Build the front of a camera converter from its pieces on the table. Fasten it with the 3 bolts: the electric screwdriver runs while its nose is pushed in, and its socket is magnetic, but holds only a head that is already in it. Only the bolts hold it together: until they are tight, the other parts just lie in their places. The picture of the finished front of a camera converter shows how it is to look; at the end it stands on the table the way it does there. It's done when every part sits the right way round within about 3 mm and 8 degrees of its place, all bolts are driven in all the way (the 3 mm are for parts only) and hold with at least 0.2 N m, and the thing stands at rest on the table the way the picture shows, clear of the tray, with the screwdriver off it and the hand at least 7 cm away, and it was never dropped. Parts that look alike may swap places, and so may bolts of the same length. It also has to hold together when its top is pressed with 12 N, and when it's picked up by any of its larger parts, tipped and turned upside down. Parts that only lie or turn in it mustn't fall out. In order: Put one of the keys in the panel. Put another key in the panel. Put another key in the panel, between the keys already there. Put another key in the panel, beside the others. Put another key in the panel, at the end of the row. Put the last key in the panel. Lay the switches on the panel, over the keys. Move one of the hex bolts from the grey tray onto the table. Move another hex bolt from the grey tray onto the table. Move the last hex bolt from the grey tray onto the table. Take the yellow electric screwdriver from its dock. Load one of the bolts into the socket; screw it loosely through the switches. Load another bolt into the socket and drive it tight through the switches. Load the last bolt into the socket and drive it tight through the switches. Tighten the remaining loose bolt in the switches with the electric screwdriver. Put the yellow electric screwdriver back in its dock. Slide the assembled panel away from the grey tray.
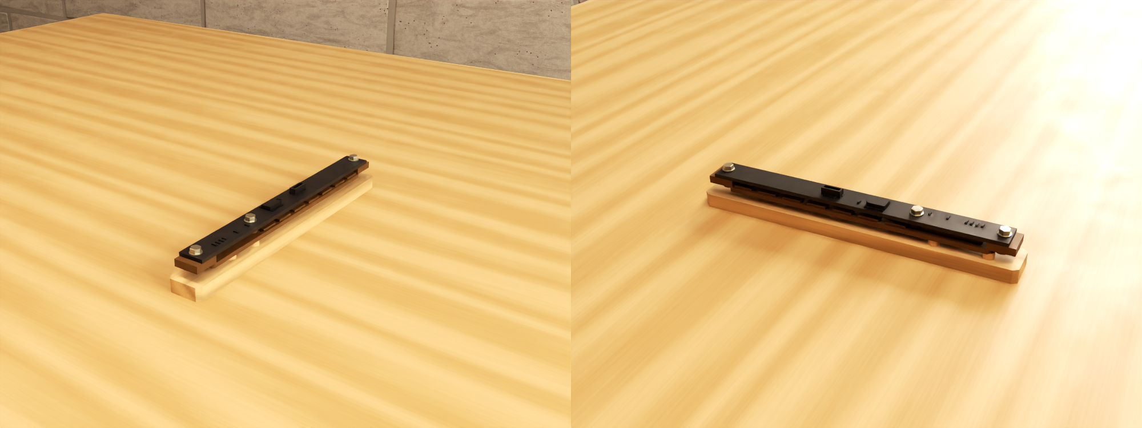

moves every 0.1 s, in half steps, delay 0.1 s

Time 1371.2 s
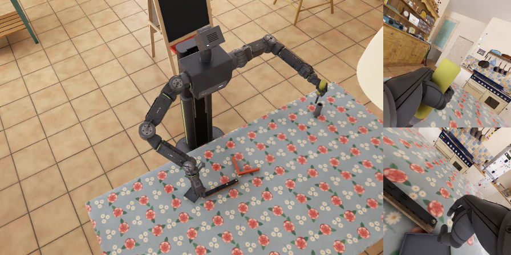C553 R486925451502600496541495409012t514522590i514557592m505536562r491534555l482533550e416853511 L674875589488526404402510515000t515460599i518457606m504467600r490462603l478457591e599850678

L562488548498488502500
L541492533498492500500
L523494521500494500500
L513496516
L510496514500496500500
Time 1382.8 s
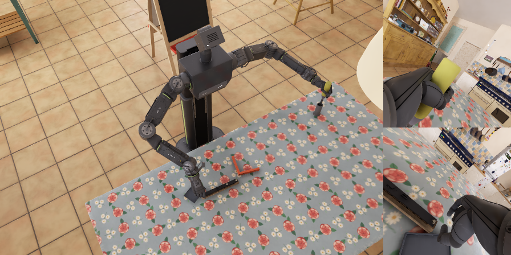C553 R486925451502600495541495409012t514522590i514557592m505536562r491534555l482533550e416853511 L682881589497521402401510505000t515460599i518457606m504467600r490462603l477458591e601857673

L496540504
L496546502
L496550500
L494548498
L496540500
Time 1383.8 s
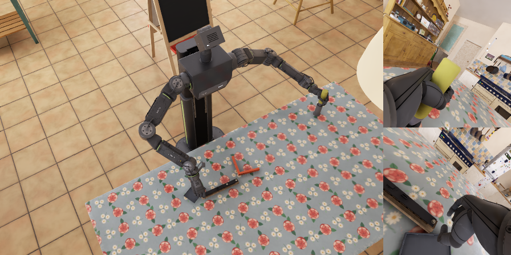C553 R486925451502600495541495409012t514522590i514557592m505536562r491534555l482533550e416853511 L682899589497521402401510505000t515460599i518457606m504467600r490462603l477458591e600867667

L498498502
hold
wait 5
L498500502
L498502502
L498504502
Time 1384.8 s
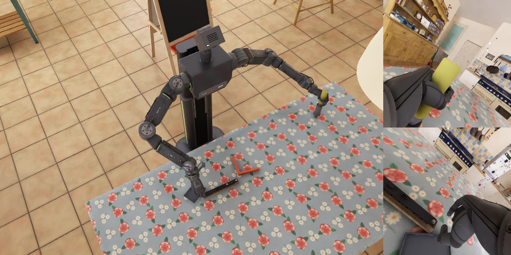C553 R486925451502600496541495409012t514522590i514557592m505536562r491534555l482533550e416853511 L682900589497521402401510505000t515460599i518457606m504467600r490462603l477458591e600868667

L498504502
hold
hold
L498498500
hold
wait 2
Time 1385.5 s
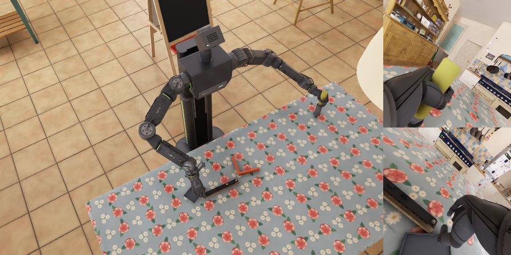C553 R486925451502600496541495409012t514522590i514557592m505536562r491534555l482533550e416853511 L682901589497521402401509505000t515460599i518457606m504467600r490462603l477458590e600868666

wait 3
Li497524487
Lt504478487i497522489
Lt502489495i498512495l501500500
Lt500501500i500501500l500499500
Li501500500m500499500r500499500
Lt500501500i501500499m501497500r500498500l499498500
Lt500501500i500501499m501496501r500497500l500497500
L498498502t499503501i500499498m502493502r500495500l499495500
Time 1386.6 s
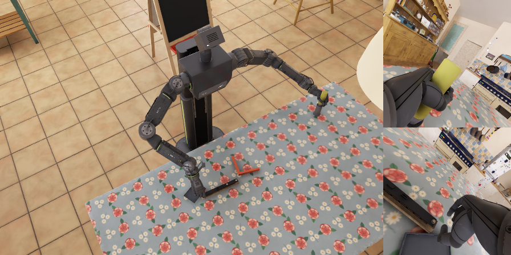C553 R486925451502600496541495409012t514522590i514557592m505536562r491534555l482533550e416853511 L682901589497521402401509505000t515463599i518452607m504467599r490461602l477457590e600868666

Lt498514504i500489498m503484505r500485500l499487501
Lt497525504i500483496m502477505r499475501l499482501
Lt497535503i500479498m500477504r500475500l500481501
Lt498532500i500481500m499479502l499481500
Lt500520500i499484501m498481502r501486499l500483499
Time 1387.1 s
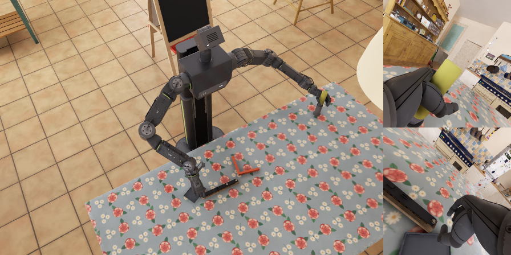C553 R486925451502600496541495409012t514522590i514557592m505536562r491534555l482533550e416853511 L682901589497521402401510505041t513492604i519434604m506442604r489435603l476436592e600868666

Lt500506500i499490501m498482501r500488499l501488498
Lt500497501m498488500
Ll501498499
Lt500497500
hold
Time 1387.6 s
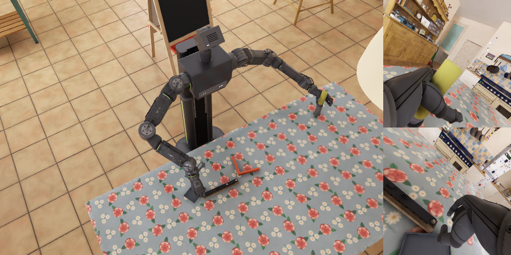C553 R486925451502600496541495409012t514522590i514557592m505536562r491534555l482533550e416853511 L682901589497521402401510505067t512501605i518421605m504421605r489421602l477421590e600868666

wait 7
L498498510
L497498524
L499498542
L500498560
L499498576
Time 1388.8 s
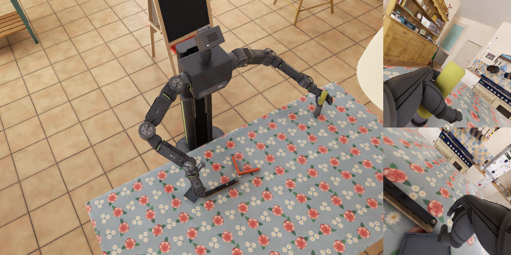C553 R486925451502600496541495409012t514522590i514557592m505536562r491534555l482533550e416853511 L682901593497521402401510505067t512500604i518421605m504421605r489421602l477421590e599868668

L499500588
L499500588
L497500576
L498498556
L499498538498500500500
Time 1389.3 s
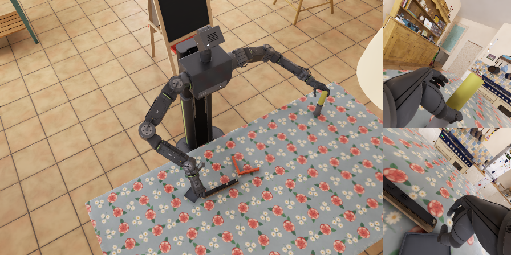C553 R486925451502600495541495409012t514522590i514557592m505536562r491534555l482533550e416853511 L682901610497521402401509505067t512500604i518421605m504421605r489421602l477420590e597864673

L499498522
hold
hold
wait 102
R500502502t500496500i500503500
R508514506t499494501i499506500
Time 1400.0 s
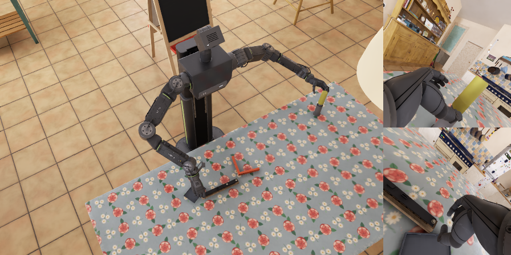C553 R486925451502600496541495409012t514522590i514557592m505536562r491534555l482533550e416853511 L683901615497521402401509505067t512500604i518421605m504421605r489421602l477420590e597863674

R516526511500498498500t499494500
R518532511t500497500
R516532507
R510528504
R504524502
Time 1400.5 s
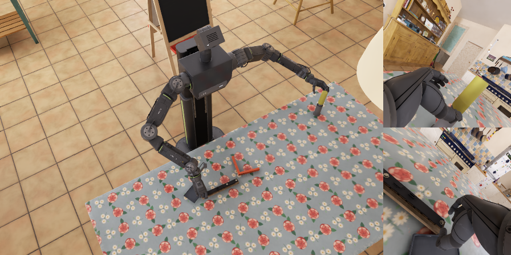C553 R489930453503600496542495409021t514516591i514563592m505536562r491534555l482533550e418856511 L683901615497521402401509505067t512500604i518421605m504421605r489421602l477420590e597863674

R502522502
R500522502
hold
R498506500
hold
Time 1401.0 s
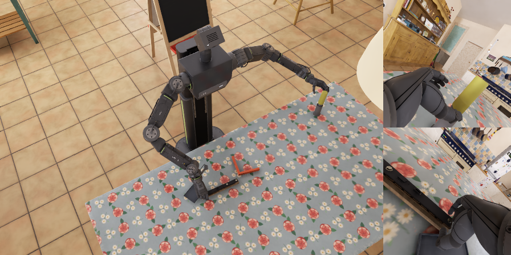C553 R490935453503600496542495409021t514516591i514563592m505536562r491534555l482533550e420859511 L683901615497521402401509505067t512500604i518421605m504421605r489421602l477420590e597863674

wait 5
Rt500504500i500497500
Rt500505500i500495500
hold
Ri501495500
Ri501495500
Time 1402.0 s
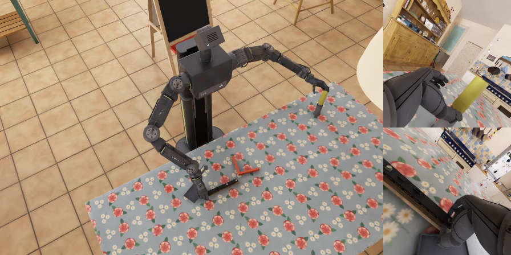C553 R490935453503600496542495409015t514520591i514559592m505536562r491534555l482533550e421859511 L683901615497521402401509505067t512500604i518421605m504421605r489421602l477420590e597863674

Rt501501500i501495500
Rt501502500i501495500
Rt500503500i500495500
Rt500504500i500501500
Rt500500499i500499499
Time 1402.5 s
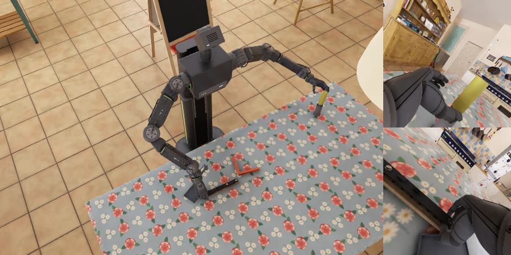C553 R490935453503600496542495409009t514523591i515553592m505536562r491534555l482533550e421859511 L683901615497521402401509505067t512500604i518421605m504421605r489421602l477420590e597863674

Rt500502498i501496497m500500498r500500499l500500499
Rt500502498i501494497m500500497r500500497l500500498
Rt500504499
Ri500495499m500500497l501500498
Rm500500497r500500498l501500498
Rr500500498
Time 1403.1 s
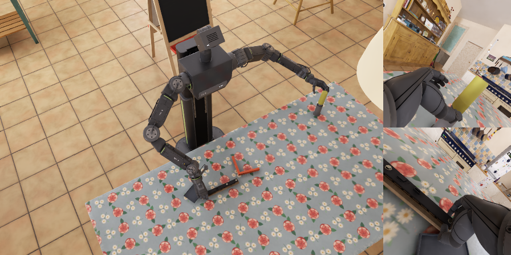C553 R490935453503600496542495409008t514524590i515552591m506536559r492534552l482533548e421859511 L683901615497521402401509505067t512500604i518421605m504421605r489421602l477420590e597863674

Rm500500497r500500498l500500498
Rr500501498
hold
Rm500501499l500501499
Rm500501499r500501499
R500500500500498500500
R504500492500492500500r500501499l500501499
R509498482500486500500
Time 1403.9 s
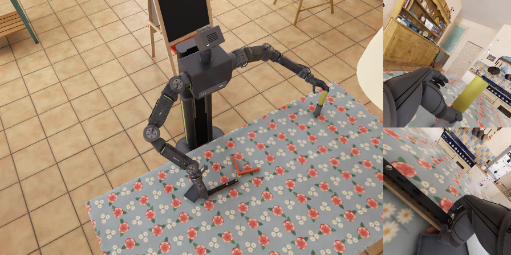C553 R490935453502600496542495410008t514524591i515552592m506537554r492535549l482534545e421859511 L683901615497521402401509505067t512500604i518421605m504421605r489421602l477420590e597863674

R511498476500484498500
R511500476500482498500
R513500478500482500500
R513500478498482500500i501496498e527488485
R515500478498482500500
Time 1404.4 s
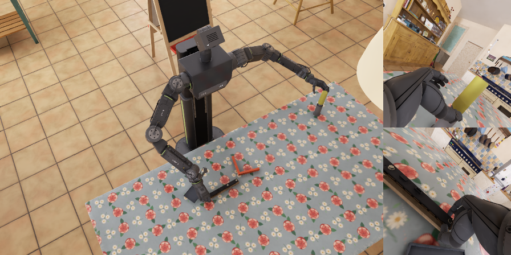C553 R493935448503600496554495416008t515524591i515551592m506537554r492535549l482535544e424859509 L683901615497521402401509505067t512500604i518421605m504421605r489421602l477420590e597863674

R515502478500482500500
R515502480500482500500
R513498482500484500500
R506498488
hold
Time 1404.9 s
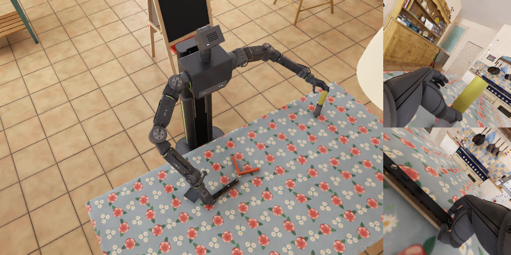C553 R496935443504600496564495424008t515524590i515551592m506537554r492535548l482535544e430856505 L683901615497521402401509505067t512500604i518421605m504421605r489421602l477420590e597863674

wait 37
Rt499503498
hold
hold
hold
hold
Rt499502499
hold
hold
hold
hold
hold
hold
hold
hold
hold
hold
hold
hold
hold
hold
hold
hold
hold
Rt499501499i500497499
Rt500501500i500499500
Rt500499500i500501500
Rt500498500i500502500
Rt500497500i500502500
Rt500497500i500502499
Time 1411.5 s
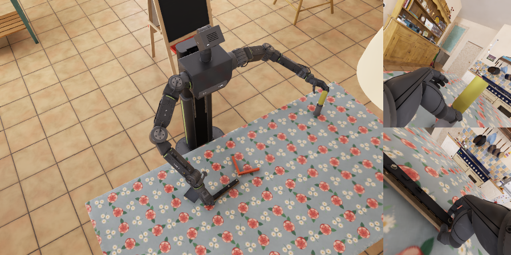C553 R496935443504600496565495424010t515523590i515553592m506537554r492535548l482535544e431856505 L683901615497521402401509505067t512500604i518421605m504421605r489421602l477420590e597863674

Rt499493501i499507500m500500502r500500502l500500501
Rt499495500i499508500m500499505r500500503l500500502
Rm500500505r500500503l500499503
Rm500500505r500500503
Rm500500504l500500502
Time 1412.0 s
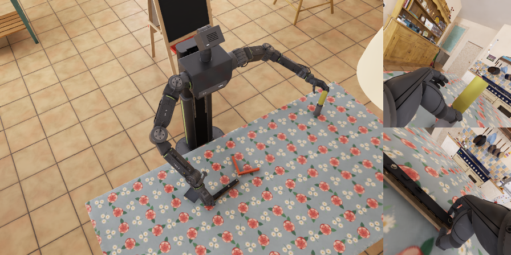C553 R496935443504600496565495424020t514516591i514562592m506537559r492535551l482534546e431856505 L683901615497521402401509505067t512500604i518421605m504421605r489421602l477420590e597863674

Rl500500501
Rr500500502l500500501
Rl500500501
Rr500498502l501499502
hold
Rr500499501
Rl500500501
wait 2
R498488500
R498470500
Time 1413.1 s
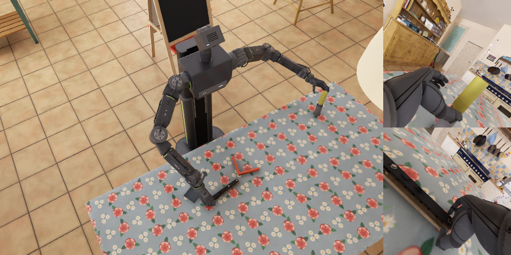C553 R496935443504600496565495424021t514516591i514562592m506537562r492534556l482533550e431856505 L683901615497521402401509505067t512500604i518421605m504421605r489421602l477420590e597863674

R500454508
R499448522
R502448548t499495500i499506499
R506448574t499489504i499511504
R509450596500500498500t499488506i499512506
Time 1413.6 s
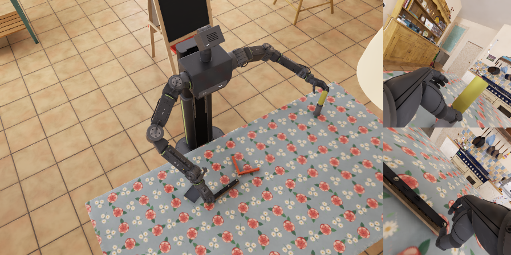C553 R497927446504600496565495424022t514516591i514563592m506537562r492534556l482533550e426852506 L683901615497521402401509505067t512500604i518421605m504421605r489421602l477420590e597863674

R511450606
R512450610t500496503
R512448610t500498502i500501501
R511452600
R505460586
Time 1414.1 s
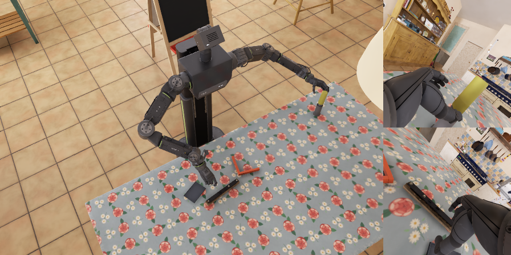C553 R500915468504600495565494424040t513503597i513575598m506537562r492534556l482533550e414849511 L683901615497521402401509505067t512500604i518421605m504421605r489421602l477420590e597863674

R502470564
R501482544
R499490526
hold
hold
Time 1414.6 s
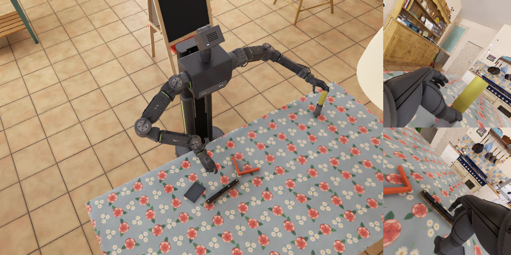C553 R501909482504600496565494424041t513503598i513576598m506537562r492534556l482533550e411847513 L683901615497521402401509505067t512500604i518421605m504421605r489421602l477420590e597863674

hold
hold
hold
hold
hold
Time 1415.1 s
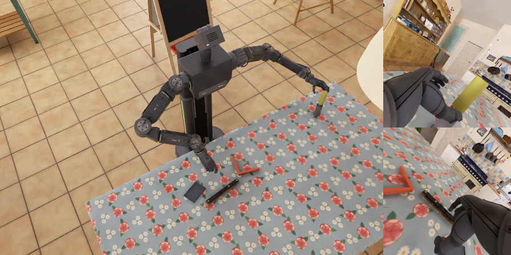C553 R501909482504600496565494424041t513503598i513576598m506537562r492534556l482533550e411847513 L683901615497521402401509505067t512500604i518421605m504421605r489421602l477420590e597863674

hold
hold
hold
hold
hold
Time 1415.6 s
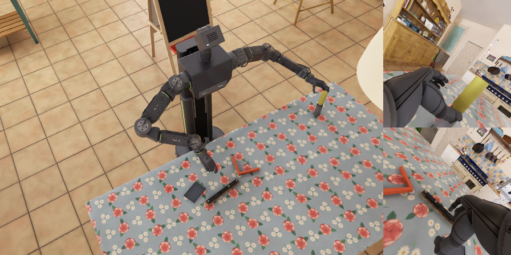C553 R501909482504600496565494424041t513503598i513576598m506537562r492534556l482533550e411847513 L683901615497521402401509505067t512500604i518421605m504421605r489421602l477420590e597863674

done
